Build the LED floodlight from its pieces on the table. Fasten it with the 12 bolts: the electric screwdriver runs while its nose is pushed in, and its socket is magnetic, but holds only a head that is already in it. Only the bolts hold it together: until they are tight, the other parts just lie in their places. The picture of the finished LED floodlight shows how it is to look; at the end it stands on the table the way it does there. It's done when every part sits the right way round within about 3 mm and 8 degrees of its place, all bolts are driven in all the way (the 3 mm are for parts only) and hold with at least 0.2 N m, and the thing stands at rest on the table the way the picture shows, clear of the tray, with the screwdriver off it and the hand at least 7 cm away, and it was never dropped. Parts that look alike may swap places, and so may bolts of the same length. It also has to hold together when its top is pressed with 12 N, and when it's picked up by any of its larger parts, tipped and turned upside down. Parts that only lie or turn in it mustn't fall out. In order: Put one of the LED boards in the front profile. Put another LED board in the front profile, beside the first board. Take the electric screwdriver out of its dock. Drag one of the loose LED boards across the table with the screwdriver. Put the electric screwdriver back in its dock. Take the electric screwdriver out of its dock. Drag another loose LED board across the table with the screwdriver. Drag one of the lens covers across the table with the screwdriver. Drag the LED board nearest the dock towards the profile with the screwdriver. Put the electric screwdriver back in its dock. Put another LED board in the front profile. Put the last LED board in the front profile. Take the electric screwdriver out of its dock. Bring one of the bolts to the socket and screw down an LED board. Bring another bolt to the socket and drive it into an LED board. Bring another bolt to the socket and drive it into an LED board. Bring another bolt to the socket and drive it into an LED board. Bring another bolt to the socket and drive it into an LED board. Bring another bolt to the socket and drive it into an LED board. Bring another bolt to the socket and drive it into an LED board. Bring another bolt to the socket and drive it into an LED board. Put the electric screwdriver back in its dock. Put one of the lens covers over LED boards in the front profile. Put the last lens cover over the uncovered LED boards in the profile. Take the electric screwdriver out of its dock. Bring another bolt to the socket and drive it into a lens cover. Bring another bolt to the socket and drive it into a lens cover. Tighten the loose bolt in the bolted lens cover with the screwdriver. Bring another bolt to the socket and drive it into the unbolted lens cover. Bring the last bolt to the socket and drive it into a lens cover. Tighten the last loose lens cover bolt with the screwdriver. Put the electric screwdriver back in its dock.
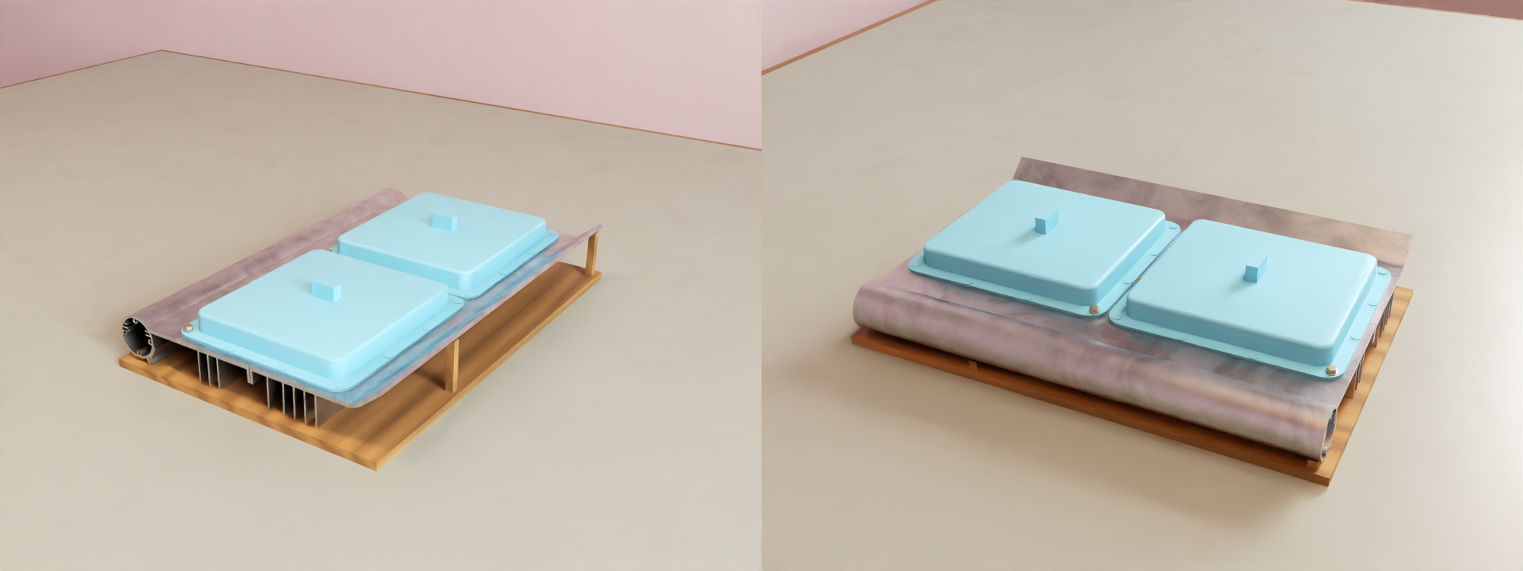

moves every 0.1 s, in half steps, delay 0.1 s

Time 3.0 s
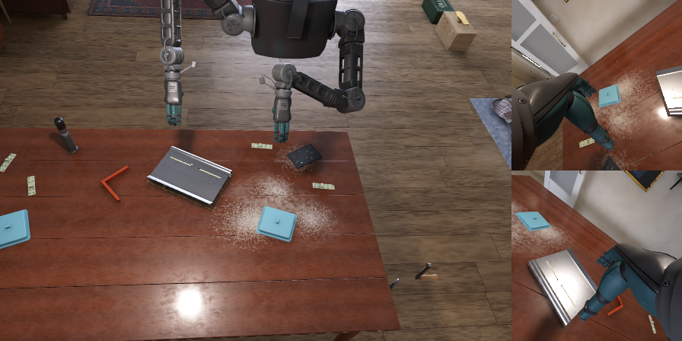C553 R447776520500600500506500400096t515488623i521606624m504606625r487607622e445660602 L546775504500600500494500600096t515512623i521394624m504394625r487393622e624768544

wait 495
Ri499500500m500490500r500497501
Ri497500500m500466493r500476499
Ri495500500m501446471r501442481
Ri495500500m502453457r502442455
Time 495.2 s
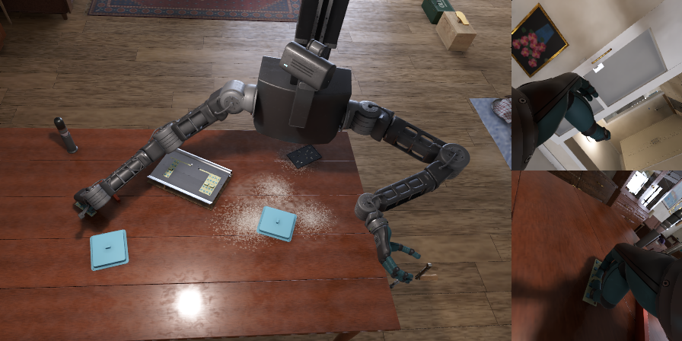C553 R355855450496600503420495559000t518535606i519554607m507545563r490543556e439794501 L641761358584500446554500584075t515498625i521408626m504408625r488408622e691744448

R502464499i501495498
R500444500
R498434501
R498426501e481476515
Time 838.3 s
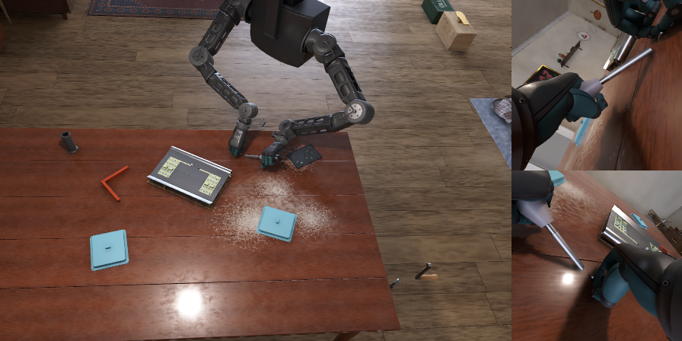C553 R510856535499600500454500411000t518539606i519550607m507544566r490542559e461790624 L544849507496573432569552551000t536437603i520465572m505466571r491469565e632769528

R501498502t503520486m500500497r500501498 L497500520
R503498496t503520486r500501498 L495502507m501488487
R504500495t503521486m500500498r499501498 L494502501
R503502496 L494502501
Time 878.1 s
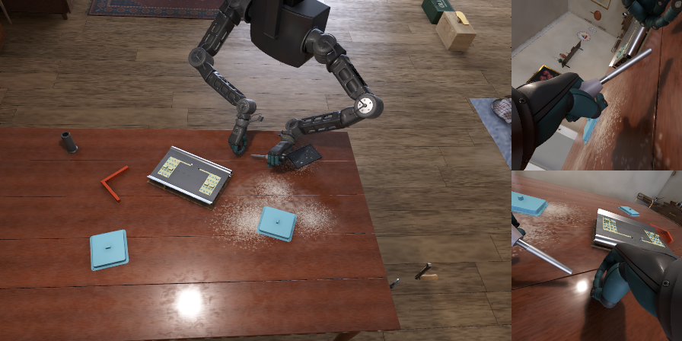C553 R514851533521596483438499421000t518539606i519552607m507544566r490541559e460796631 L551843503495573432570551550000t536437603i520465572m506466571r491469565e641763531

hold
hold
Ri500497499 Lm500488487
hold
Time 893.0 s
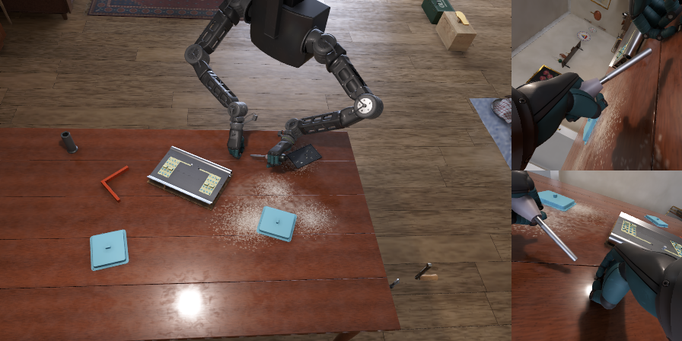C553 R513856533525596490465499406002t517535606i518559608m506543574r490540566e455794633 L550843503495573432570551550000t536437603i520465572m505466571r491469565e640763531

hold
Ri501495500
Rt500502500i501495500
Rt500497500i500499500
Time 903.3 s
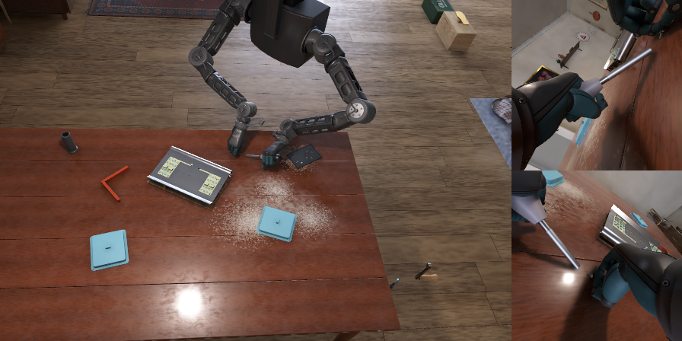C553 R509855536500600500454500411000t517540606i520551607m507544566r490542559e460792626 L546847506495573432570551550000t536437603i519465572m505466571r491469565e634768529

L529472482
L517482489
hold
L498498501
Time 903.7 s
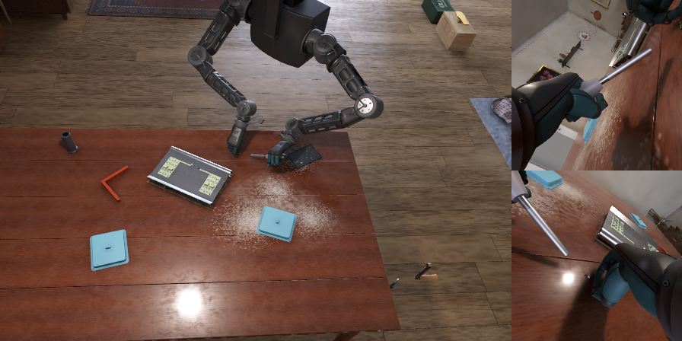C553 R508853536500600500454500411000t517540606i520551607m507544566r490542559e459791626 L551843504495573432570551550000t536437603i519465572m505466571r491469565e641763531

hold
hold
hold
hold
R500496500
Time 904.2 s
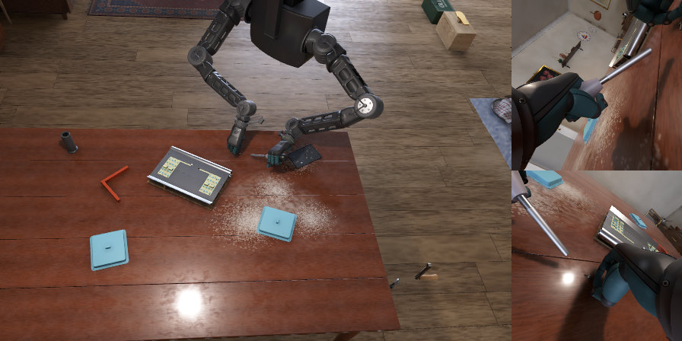C553 R508853536500600500454500411000t517540606i520551607m507544566r490542559e459791626 L550843504495573432570551550000t536437603i519465572m505466571r491469565e641763531

R502484499
R499476498495500491500i500498499
R495478498485500472500t500500499i499501500m500500503r500499502e464502535 Lm501488487
R492488502479500461500t500496500i499506500m499500506r500499505
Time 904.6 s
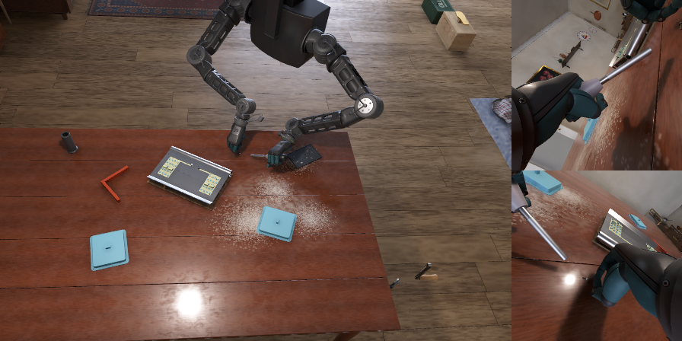C553 R509850536506600497454500411000t517540606i519551607m507544566r490542559e458791627 L551843504495573432570551550000t536437603i519465572m505466571r491469565e641763531

R493502504484500470500t500495500i499509500r500499507
R499510503491500484500t500495501m500501504
R502508499496500493500m500500502
Rm500500502 Lm500488487
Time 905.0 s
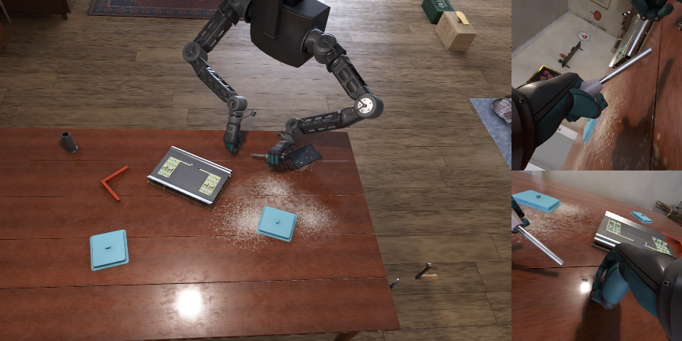C553 R508850536524596488454500411002t517534606i518560607m506544573r490541566e452794636 L551843504495573432570551550000t536437603i519465572m506466571r491469565e641763531

hold
hold
Lm499488487
hold
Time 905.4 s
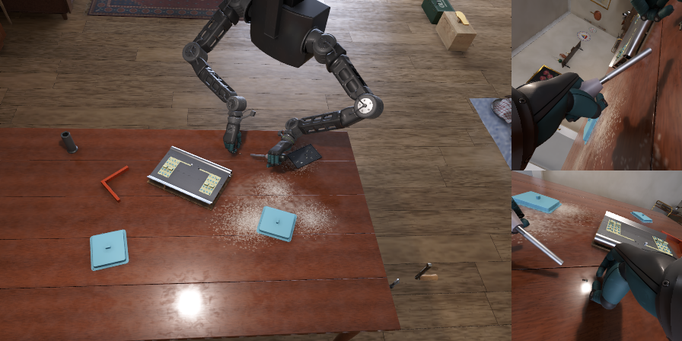C553 R508850536524596487454500411003t517534607i518560608m506544574r490541566e452794636 L550843504495573432570551550000t536437603i519465572m505466571r491469565e641763531

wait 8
Li502490486
hold
hold
Lm500488487
hold
hold
hold
hold
hold
hold
R505502497
R518510490
R525516487
R524518489
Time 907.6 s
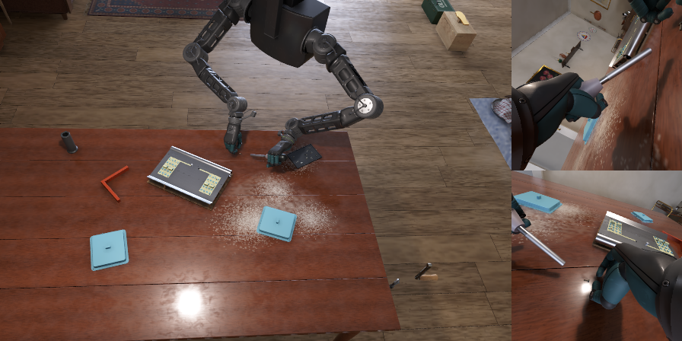C553 R510852535524596487454500411003t517534607i518560608m506544574r490541566e455795635 L550843504495573432570551550000t536437603i520465572m505466571r491469565e641763531

R513518495
R504520498 Lm501488487
R501516497
R502508499
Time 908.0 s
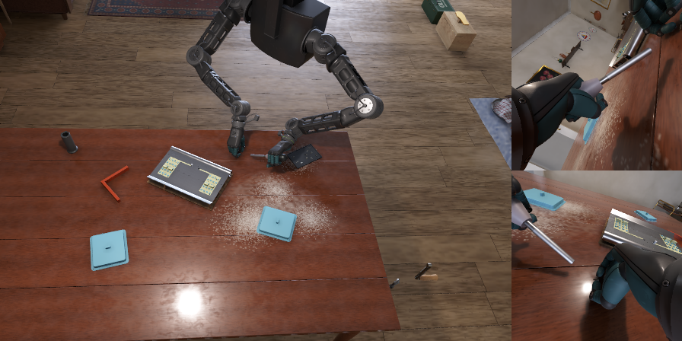C553 R513856534524596487454500411003t517534606i518560608m506544574r490541566e457797634 L550843504495573432570551550000t536437603i520465572m506466571r491469565e641763531

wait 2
Lm500488487
Ri500500501
hold
Rt500504501i500496501 Lm499488487
Ri500495500
Ri500495500
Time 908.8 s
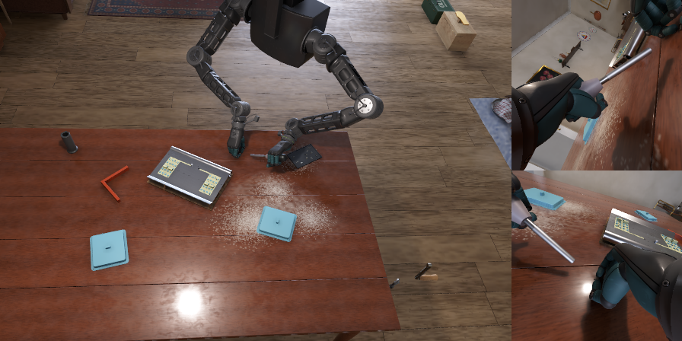C553 R513856534524596487454500411000t518537606i518557608m506544574r490541566e457797634 L550843504495573432570551550000t536437603i520465572m505466571r491469565e641763531

Rt500502500i501495500
Ri501495500
Rt500497500i500499500
Rt500499499i500499499m500500499r500500498
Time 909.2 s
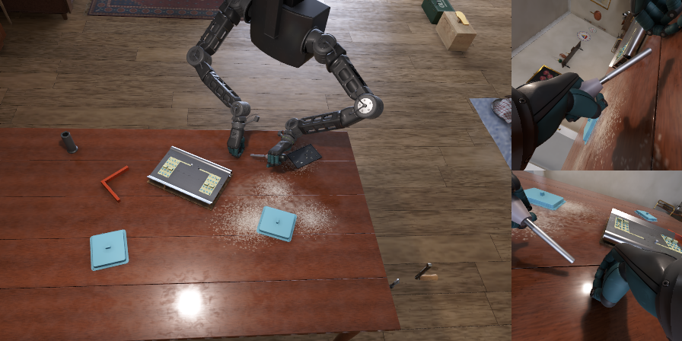C553 R513856534524596487454500411000t518538606i519553608m506544574r490541566e457797634 L550843504495573432570551550000t536437603i520465572m505466571r491469565e641763531

Rt500500499m500500497r500500497
Rt500502499i500497499
R499500503m500500497r500500497
R498494501m500500497r500500497e494492497
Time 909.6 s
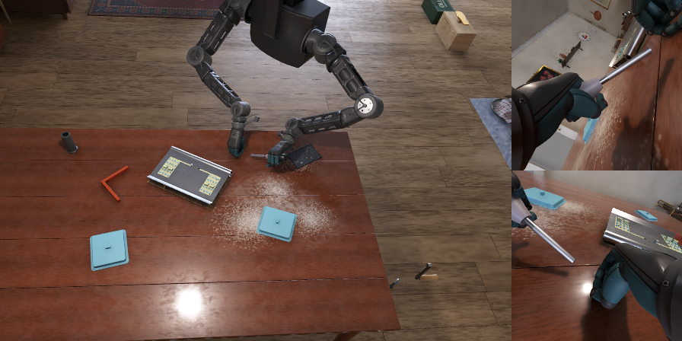C553 R513856534524596487454500411000t518538605i519552607m506544571r490541563e457797634 L551843504495573432570551550000t536437603i520465572m505466571r491469565e641763531

R498484501t500502500m500500497r500500497
R499478498m500500497r500501498
R499478498t500503499r500501498
R499482498t500503499i500498499
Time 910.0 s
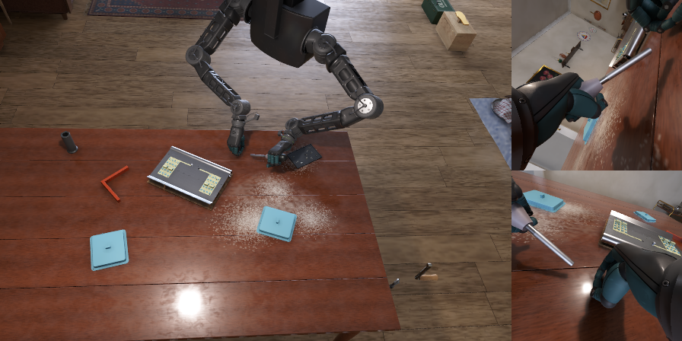C553 R513853534524596487454500411000t518538605i519551607m506544567r490541560e456795633 L550843504495573432570551550000t536437603i520465572m505466571r491469565e641763531

R499490498m500500499 Lm500487487
hold
hold
hold
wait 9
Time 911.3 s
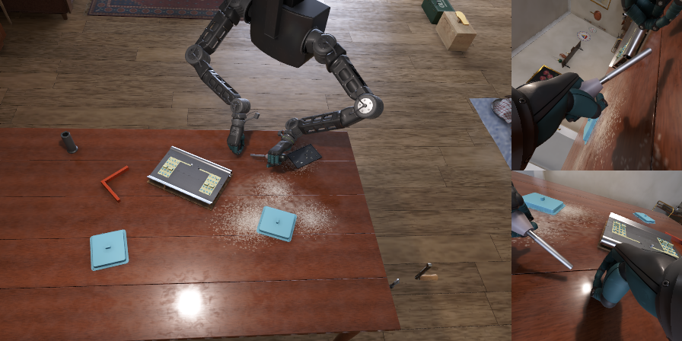C553 R513851534524596487454500411000t517539606i519552607m506544566r490542559e455795633 L551843504495573432570551550000t536437603i520465572m506466571r491469565e641763531

hold
Lm501488487
hold
R502498499
R504496495
R505500493
R505516493 Lm500488487
R504526495
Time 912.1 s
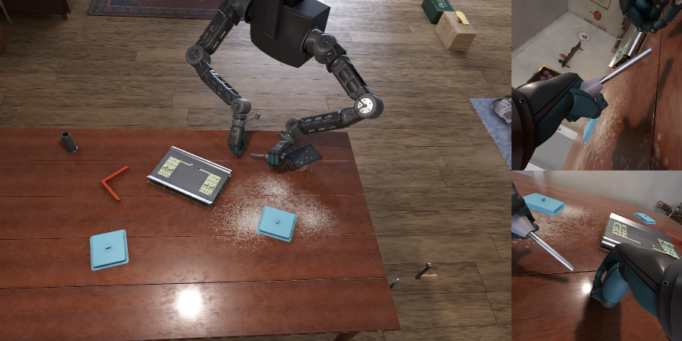C553 R513851533524596487454500411000t517539606i519552607m506544566r490542559e456795632 L551843504495573432570551550000t536437603i520465572m506466571r491469565e641763531

R502526499 Lm499488487
R500516500t500501499i500498499 L500490500
R497508499t500501500i500499500 L500474500
Rt500498500i500502500 L502456499
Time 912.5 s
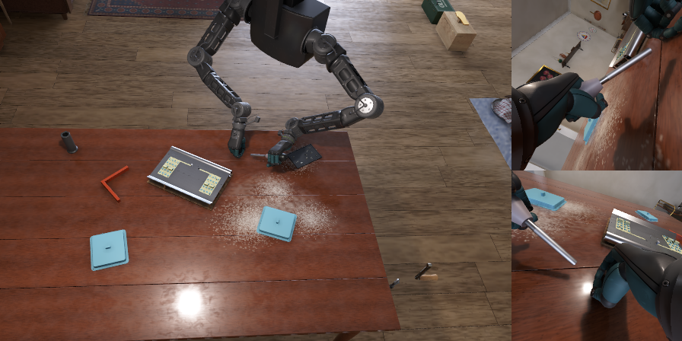C553 R514856532524596487454500411000t517538606i519551607m506544566r490542559e458797632 L551841504495573432570551550000t536437603i520465572m505466571r491469565e642762532

Rt500496500i499505500 L504442500
R498500501501500502500t500494500i499508500m500500502r500500501 L510446497
R497500504504500507500t500496500m500500505r500499504 L518466488
R494498506508500514500t500499501i499505501m500500505r500499505 L517500486
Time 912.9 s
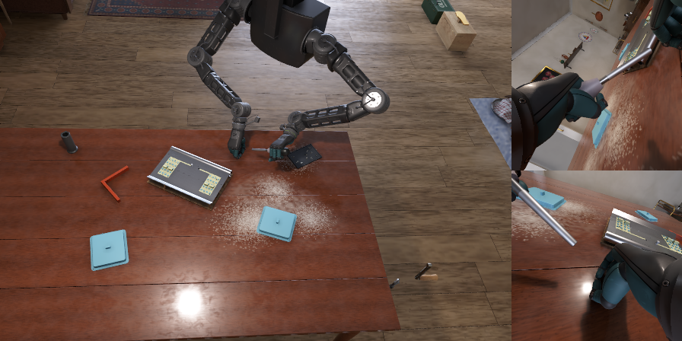C553 R513856533522597489454500411003t517533605i518558607m506544569r490541560e458796632 L553831503495573432570551550000t536437603i520465572m505466571r491469565e649757535

R489498508511500521500m500500505r500499505e504480478 L496538497e475512484
R482498510513500527500m500500502 L474560512
R484498509513500527500m500500502 L462560518
R494500506511500521500t500505500i501495500r500500501 L468552520
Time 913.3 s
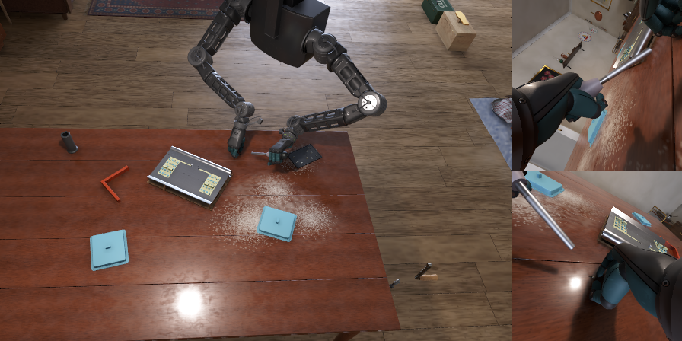C553 R510856535507600496454499411004t517534606i518561608m507544573r490540565e459793628 L550839503495573432570551550000t536437603i520465572m505466571r491469565e644760532

L479534516
Rt500503500i501495500 L485520510
R500502500t500501500i500495500 L486516508
R500504500i500495500 L489514506
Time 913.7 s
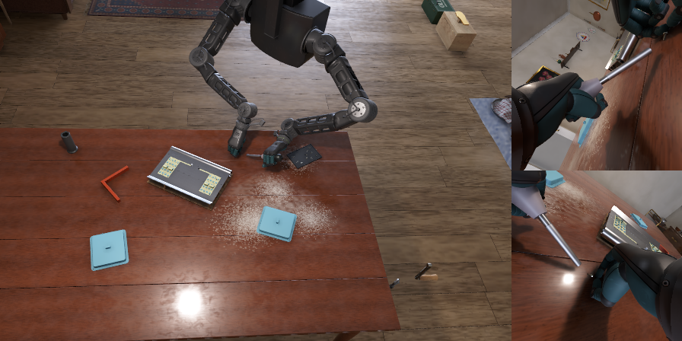C553 R509856535500600500454500411000t517538606i519556608m507544574r490540566e461792626 L545847506495573432570551550000t536437603i520465572m505466571r491469565e635767529

Rt500501500 L493510504
R501506502t500504500 L495506503m500488487
hold
Rt500500499
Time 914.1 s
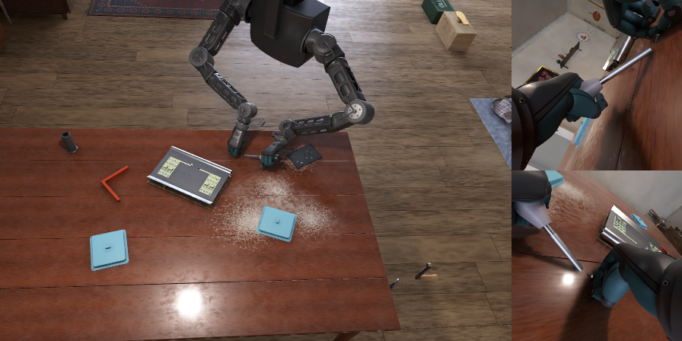C553 R509856535500600499454499411000t517540606i519552608m507543574r490540566e461792626 L544849507495573432570551550000t536437603i520465572m505466571r491469565e632769528

Rt501502498i501496498m500500499r500500498
Rm500500497r500500497
Rm500500497r500500497
Rm500500497r500500497
Rm500500497r500500497
Rm500500497 Li501490486
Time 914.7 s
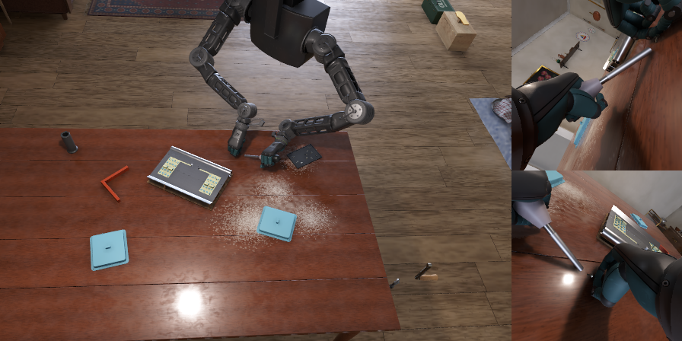C553 R509856535500600499454499411000t518540606i520551607m507544570r490540562e461792626 L544849507495573432570551550000t536437603i520465572m505466571r491469565e632769528

Rm500500497r500501498
hold
hold
hold
Li502490486
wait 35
R500498504 L508494498m501488487
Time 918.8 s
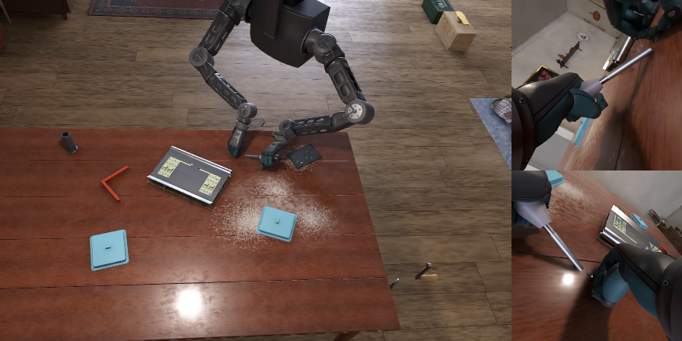C553 R509856535500600499454499411000t518540606i520551607m507544566r490541559e461792626 L544849507495573432570551550000t536437603i520465572m505466571r491469565e632769528

R497488506 L520482491
R493484504 L529472487
R496490500 L530468484
L525476487m500488487
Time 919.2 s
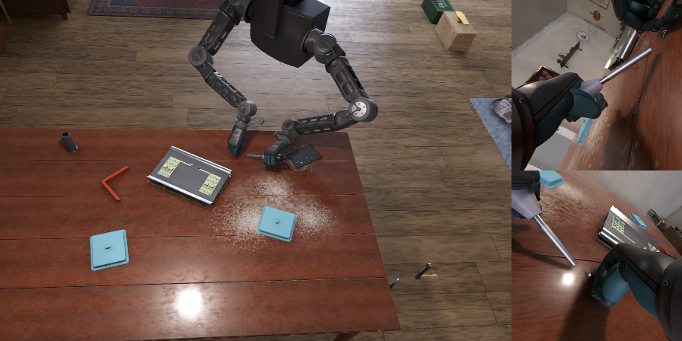C553 R509854536500600500454500411000t518540606i520551607m507544566r490541559e460792626 L548846505495573432570551550000t536437603i520465572m506466571r491469565e637766530

hold
hold
L498498501
L500498500m499488487
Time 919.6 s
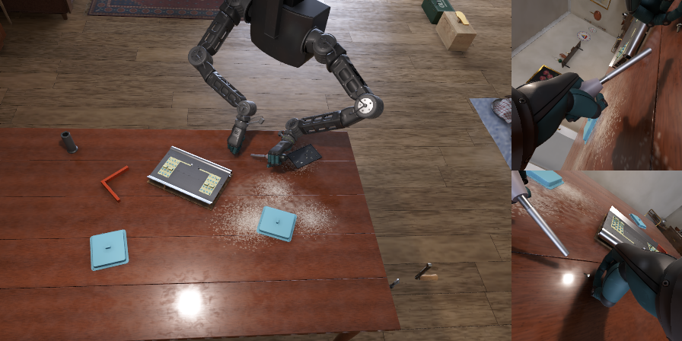C553 R508854536500600500454500411000t518540606i520551607m507544566r490541559e459792627 L551843504495573432570551550000t536437603i520465572m506466571r491469565e641763531

hold
hold
hold
hold
hold
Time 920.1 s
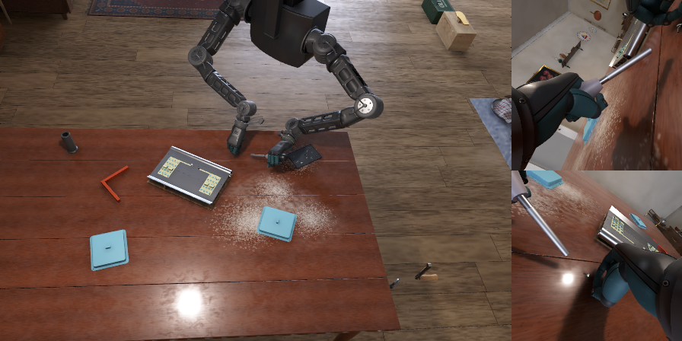C553 R508854536500600500454500411000t518540606i520551607m507544566r490541559e459792627 L551843504495573432570551550000t536437603i520465572m505466571r491469565e641763531

hold
hold
hold
hold
hold
Lm500488487
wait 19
Lm501488487
hold
hold
hold
Lm500488487
hold
hold
R497486499502498504500t500502499i500499499m500500501r500500501
R494470497504494507500t500499500i499502500m500500504r500499504 Lm499488487
R491476496507492512500t500495501i499508501m500500506r500499506
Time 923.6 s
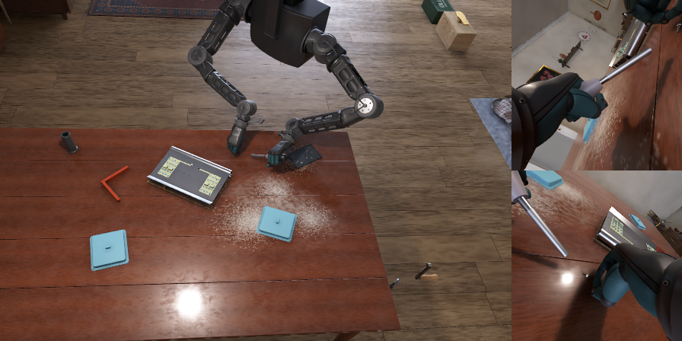C553 R508851536498600501456500410000t518540606i519552607m507543568r490541561e459790626 L551843504495573432570551550000t536437603i520465572m506466571r491469565e641763531

R489496497508490514500t500494501i499508501m500500502r500499505
R493504499506492511500m500500502
Rt500498500m499500502
Li502490486
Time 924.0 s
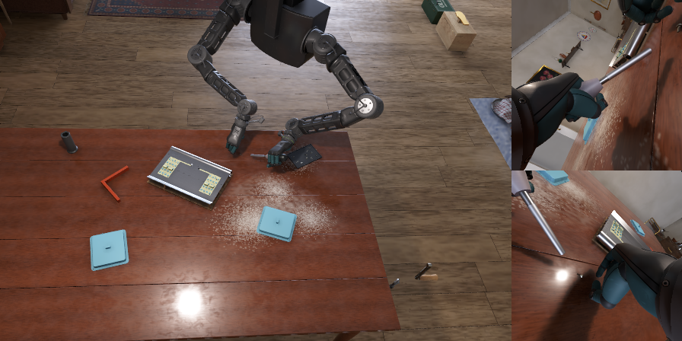C553 R506850536490599505460500408003t518534607i518560608m507543572r490540566e459788624 L551843504495573432570551550000t536437603i520465572m505466571r491469565e641763531

Rm500500502
hold
hold
Lm500488487
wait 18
R513506495e509498491
R530512488 Le495494496
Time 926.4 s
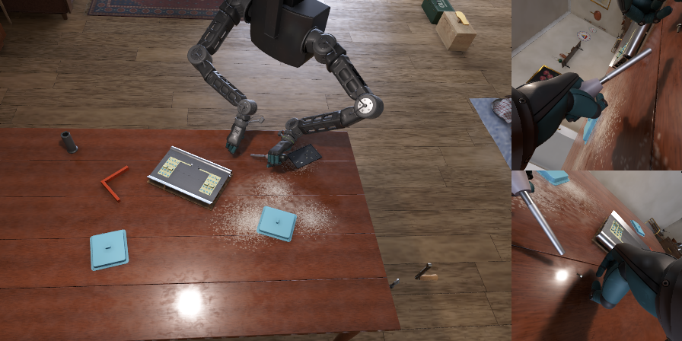C553 R507851536490599505460500408003t518534607i518560608m506543574r490540566e460788623 L550843504495573432570551550000t536437603i520465572m505466571r491469565e641764531

R535514485
R532514487 Lm501488487
R519518492
R507520496
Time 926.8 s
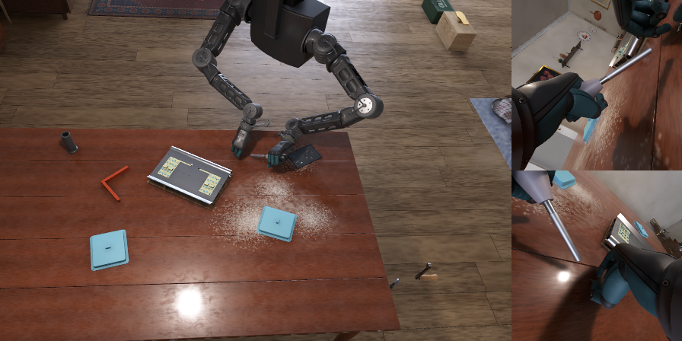C553 R513853533490599505460500408003t518534607i518560608m506543574r490540566e465789620 L551843504495573432570551550000t536437603i520465572m506466571r491469565e640763531

R502516499 Lm500488487
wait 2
R501504502500500500500
hold
Ri500502501
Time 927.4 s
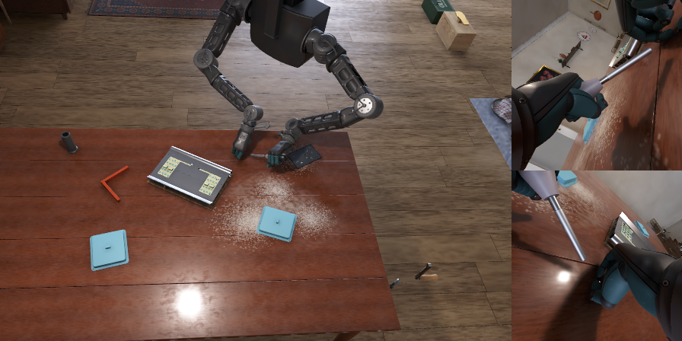C553 R513856533490599504460500408003t518534606i518560607m506543574r490540566e467790620 L551843504495573432570551550000t536437603i520465572m506466571r491469565e640763531

Lm499488487
Rt500505500i500496501
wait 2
R500504504i501495500
Rt500501500i501495500
